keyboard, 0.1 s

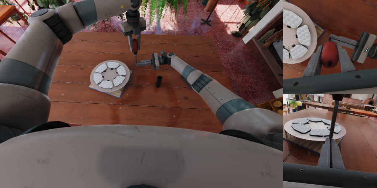R -30 618 556, -98 17 -4, -4 0 100, 2. L -41 470 555, 0 100 0, 89 0 45, 36. Base. Camera 711, 0 90 43, 100 0 0

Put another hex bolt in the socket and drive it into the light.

R> x2 L> x36
